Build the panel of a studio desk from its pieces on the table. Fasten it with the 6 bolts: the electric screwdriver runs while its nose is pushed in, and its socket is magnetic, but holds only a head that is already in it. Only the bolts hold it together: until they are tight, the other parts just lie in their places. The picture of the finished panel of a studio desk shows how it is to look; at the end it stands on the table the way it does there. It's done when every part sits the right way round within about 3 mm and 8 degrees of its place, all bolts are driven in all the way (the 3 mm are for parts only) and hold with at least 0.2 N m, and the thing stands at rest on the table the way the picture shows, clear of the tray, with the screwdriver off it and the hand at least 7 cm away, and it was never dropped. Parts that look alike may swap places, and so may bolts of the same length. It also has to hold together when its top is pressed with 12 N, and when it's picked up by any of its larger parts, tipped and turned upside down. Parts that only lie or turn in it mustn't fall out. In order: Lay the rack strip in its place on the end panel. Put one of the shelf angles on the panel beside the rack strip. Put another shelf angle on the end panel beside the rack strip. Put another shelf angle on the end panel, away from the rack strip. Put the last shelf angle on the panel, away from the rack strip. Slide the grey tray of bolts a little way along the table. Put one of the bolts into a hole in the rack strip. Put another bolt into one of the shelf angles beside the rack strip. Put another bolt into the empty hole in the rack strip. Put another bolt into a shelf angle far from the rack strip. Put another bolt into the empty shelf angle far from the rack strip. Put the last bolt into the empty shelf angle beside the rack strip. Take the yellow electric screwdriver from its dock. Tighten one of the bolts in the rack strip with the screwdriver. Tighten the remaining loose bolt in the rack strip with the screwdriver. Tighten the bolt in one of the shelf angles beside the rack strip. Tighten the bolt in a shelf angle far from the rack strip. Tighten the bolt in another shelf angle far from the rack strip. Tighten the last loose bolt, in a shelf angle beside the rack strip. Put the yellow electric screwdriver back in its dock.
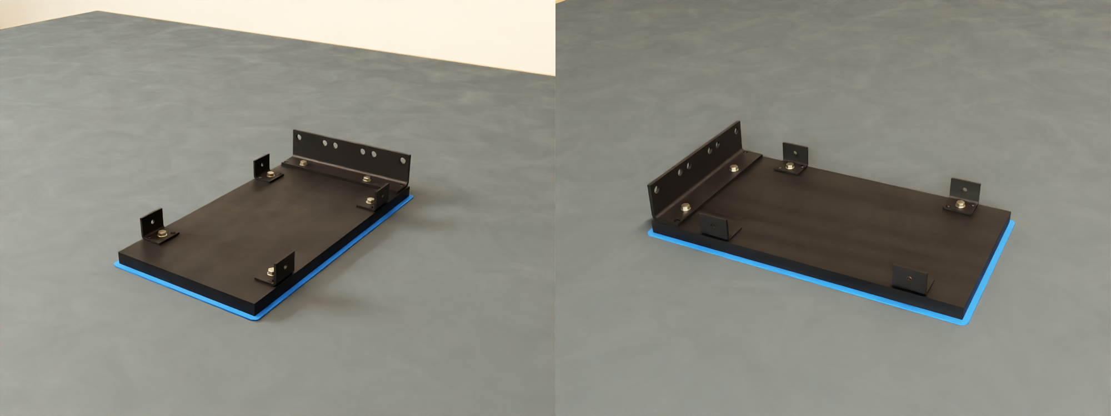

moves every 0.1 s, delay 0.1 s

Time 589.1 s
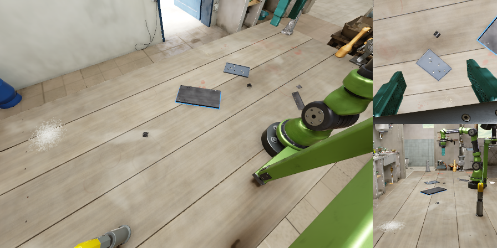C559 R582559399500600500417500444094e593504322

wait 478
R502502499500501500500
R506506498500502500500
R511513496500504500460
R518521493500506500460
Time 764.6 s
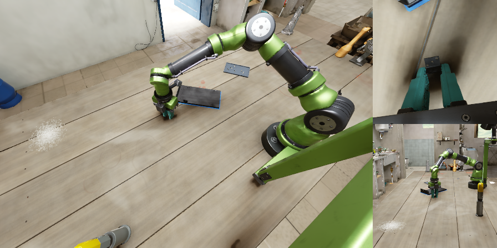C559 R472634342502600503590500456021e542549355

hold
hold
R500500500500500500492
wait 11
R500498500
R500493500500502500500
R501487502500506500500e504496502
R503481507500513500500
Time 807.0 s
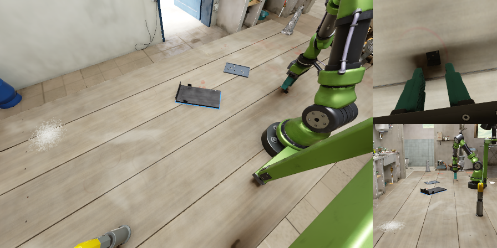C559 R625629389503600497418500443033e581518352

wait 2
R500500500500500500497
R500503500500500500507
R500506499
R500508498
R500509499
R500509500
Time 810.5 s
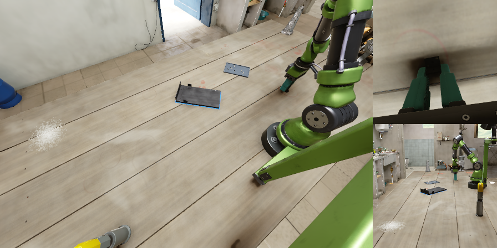C559 R625632388503600496417500444020e582520355

R479477509500506501500e484493485
R470475513500507501500
R463477515500508500500
R458481514500509500500
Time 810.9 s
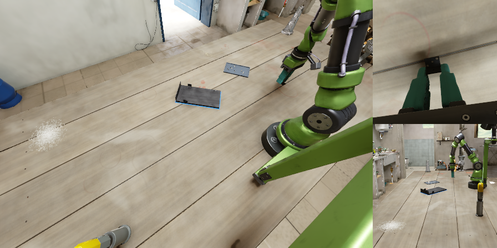C559 R614622393502600497412500452020e576517348

R454486513501510501500
R452491512501511501500
R452495510500511501500e475506490
R452498507500511500500
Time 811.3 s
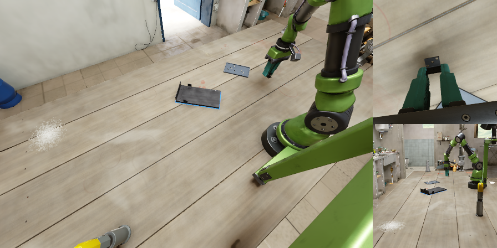C559 R594616398501600497406500466020e567516341

R450499503501511500500
R449498499501511501500
R449499494501511501500
R451500489501512501500e479505478
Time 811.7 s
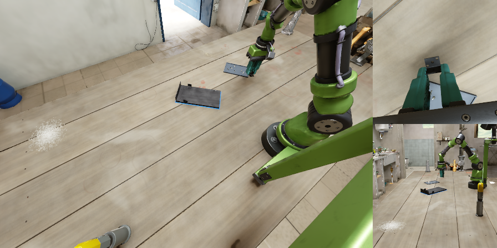C559 R572615398500600498401500483020e557519335

R452502486501512500500
R451505485501512500500
R451507488501511500500
R452509492501511501500e477517485
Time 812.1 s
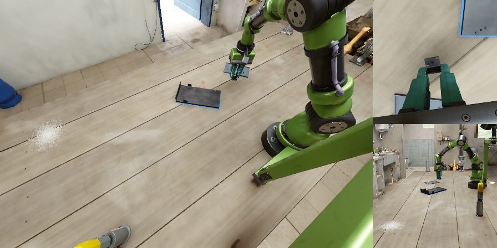C559 R550617392500600500400500501020e547522324

R456512494500510501500
R463514497500508500500
R475514498500506500500
R488514499501504501500
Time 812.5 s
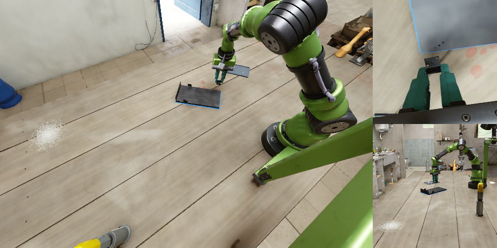C559 R533622389500600500401500515020e538529320

R496511500
R500507500500501500500
R501504501
hold
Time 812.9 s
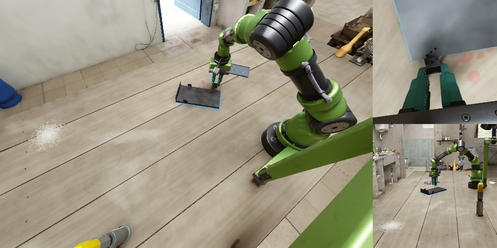C559 R531626389500600501402500518020e535532320

hold
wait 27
R500501499
R500503497
R499505496499500500500
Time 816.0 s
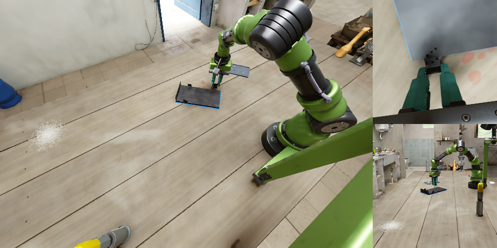C559 R531627389500600501402500518020e535533320

R499506495498501500500
R499505496
R499505497
R499504498
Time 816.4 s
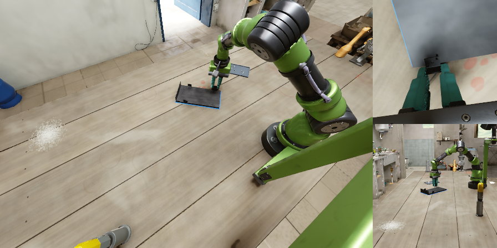C559 R531629387500600499402500519020e535534320

R499503499
hold
hold
hold
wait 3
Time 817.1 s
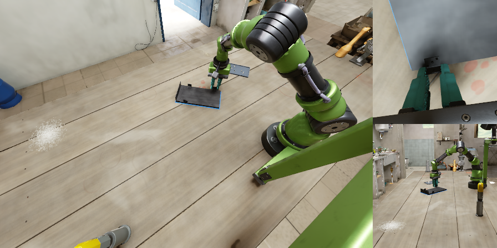C559 R530630387500600499402500519020e534534320

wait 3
R501500501
hold
R501500500
hold
hold
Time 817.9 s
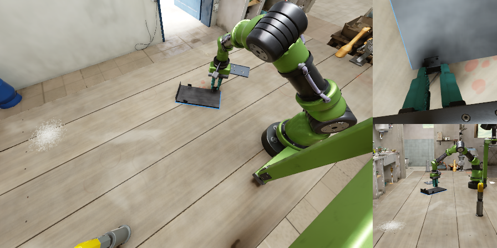C559 R531630387500600499402500519020e534534320

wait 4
R500501500
hold
R500501500
R500501500
R500502500
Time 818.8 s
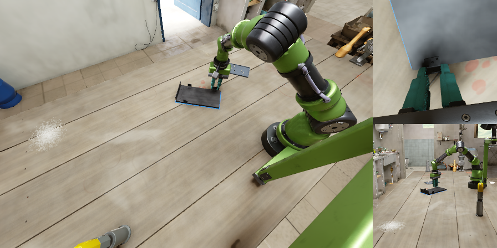C559 R531631387500600499402500519020e534534320

hold
R500502500
hold
R501502500
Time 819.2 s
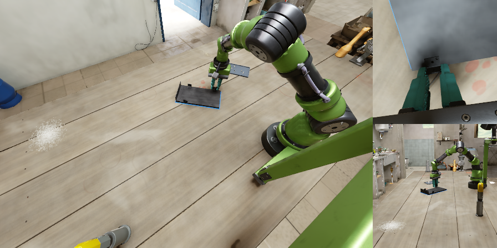C559 R531631387500600499402500519020e534534320

R501502500
hold
R501502500500500499500
hold
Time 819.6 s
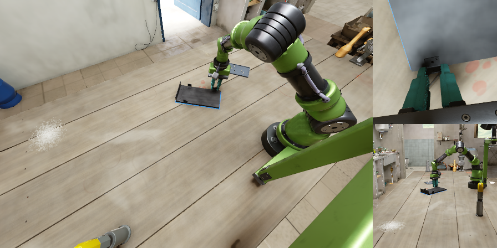C559 R531632387499600499402500519020e534534321

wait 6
R501501500
R501500500500500500515
R501500500500500500508
hold
hold
hold
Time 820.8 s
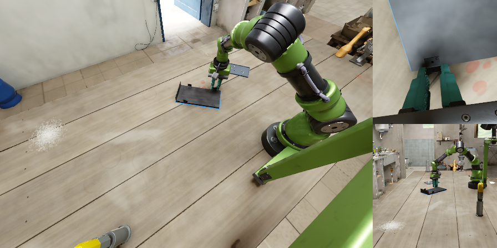C559 R531632387500600499402500519021e534534321

hold
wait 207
R500499500
R500496500
R500493500
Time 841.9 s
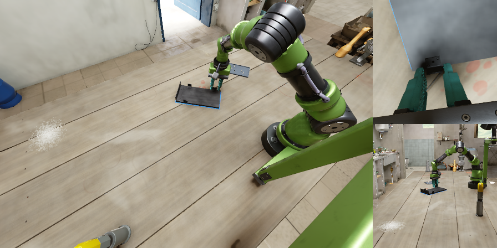C559 R531631387500600499402500519028e534534321

R500490500
R500489500
R502489501500501500500e501498496
R505489502500503500506
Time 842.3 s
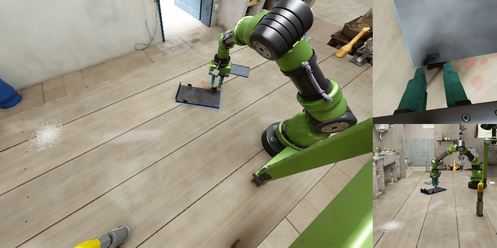C559 R531628387500600499402500519028e535532320

R516488504500506500500
R528488506500509500500
R539488508500513500500
R545489510500516500500
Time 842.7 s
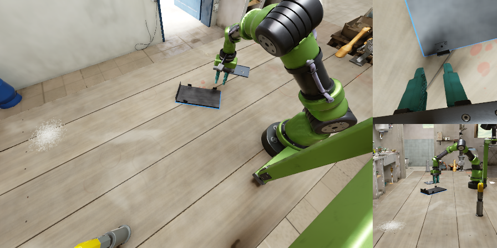C559 R538622389500600499404500527028e538530320

R548491513500517500500
R549493516500518499500e507500521
R548494517500518499500
R548495517500518500500
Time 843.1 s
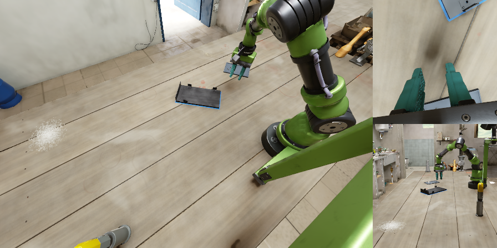C559 R558618395499600499414500551034e542527327

R549496514500519500500
R550497510500519500500e509505525
R550498506500519499500
R550499504500519499500
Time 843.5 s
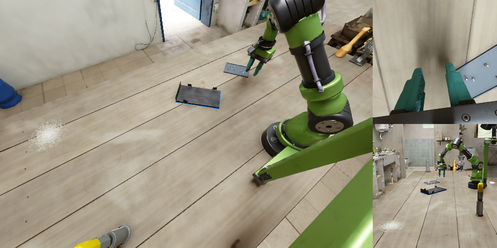C559 R580616401499600499432500573034e547528339

R550500502500518500500
R549500499501518500500
R549499494501519499500
R549499491500519499500
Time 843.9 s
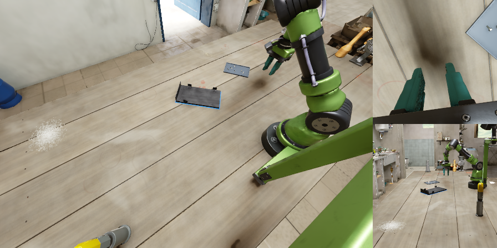C559 R602616402499600500455500589034e554529349

R548501488500519500500e519506521
R548501486500519500500
R548501486500518499500
R548501488500518499500
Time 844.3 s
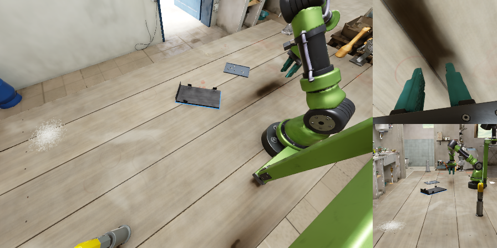C559 R623616398499600500483500599034e563531358

R549502490500517499500
R551502491500516500500
R551502492500515500500
R550503494500514499500e537515518
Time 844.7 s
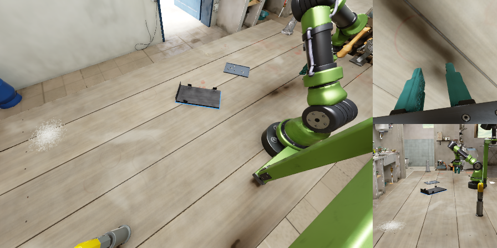C559 R645617393499600500509500600034e577534368

R550503494500514499500
R550504493500514499500
R550505492501514499500
R550506492501513500500
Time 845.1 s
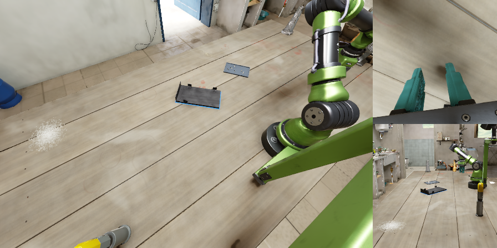C559 R667618391499600500530500595034e594541375

R550507490500512500500e544520504
R548509488500511499500
R540511489500509499500
R530512491500507499500
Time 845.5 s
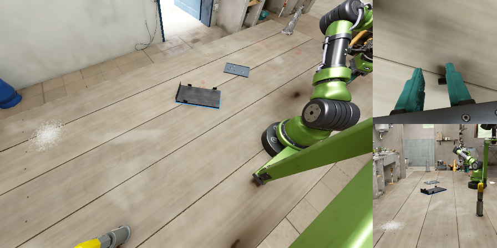C559 R689622387499600500548500588034e614549376

R517512495501505499500
R507512498501503499500
R502510500
R500506501500501500500
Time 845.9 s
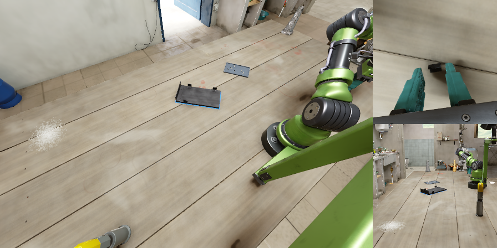C559 R698627384500600501555500583034e622554376

hold
R500501500
hold
hold
hold
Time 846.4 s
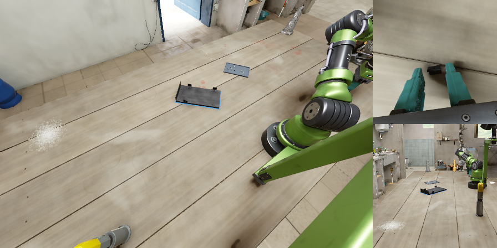C559 R698629384500600501556500583034e622555376

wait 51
R500502500500500500497
R499505500
R499507499
R499508499500499500507
R500508500
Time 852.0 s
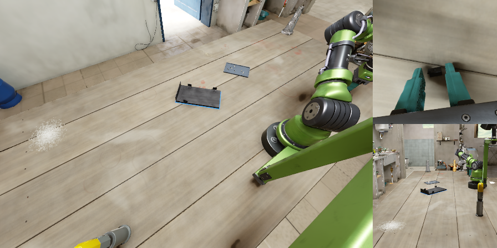C559 R698631384500600501556500583031e622555376

R500507501
R500505501
R500503500
R500502499
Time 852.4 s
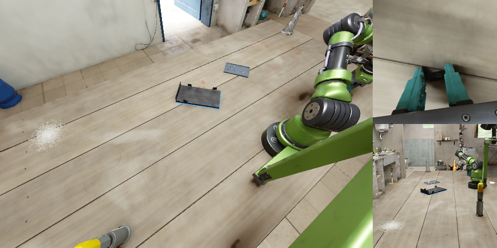C559 R698634384500600501555500583031e623557377

hold
hold
R500500501500500500496
hold
R500500500
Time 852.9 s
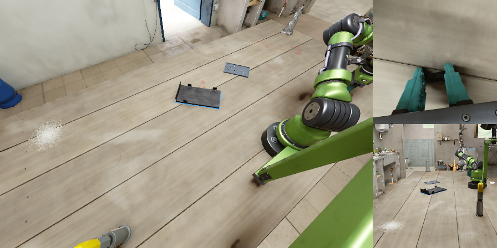C559 R698634384500600501555500583031e623557377

hold
R500500500500500500496
hold
R500500500500500500496
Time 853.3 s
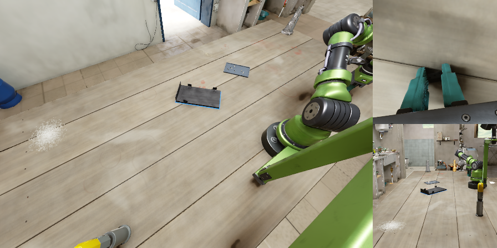C559 R698634384500600501555500583023e623557377

hold
R500500500500500500496
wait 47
R500496500
R499491500
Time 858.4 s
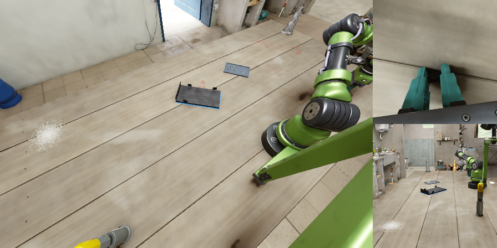C559 R698634384500600501555500583021e623557377

R493484500500498500500e491492501
R485478500500495500500
R474474500499493500500
R464472500499491500500
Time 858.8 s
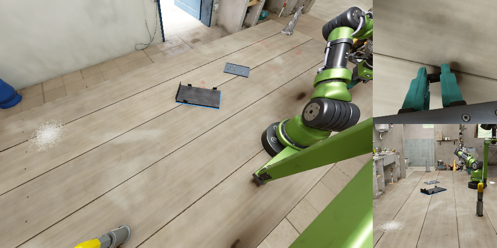C559 R693626384500600501551499586021e619553377

R458475500499489500500
R455481500500488500500
R451489501500487501500
R449494502499486501500e456483490
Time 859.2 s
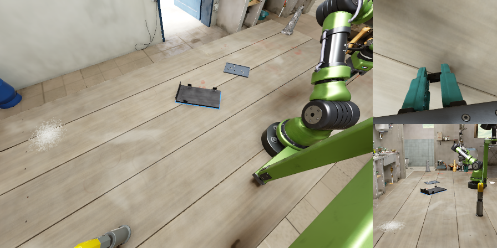C559 R674616384501600501536499593021e601540374

R448498503499486500500
R448500504499486500500
R448505504499486501500
R449512503500486501500e461495485
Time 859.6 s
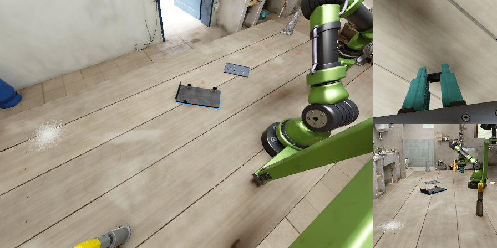C559 R652616385501600500515500599021e582533368

R453518500500488500500
R457523498500490500500
R465527497500492501500
R475528497500494500500
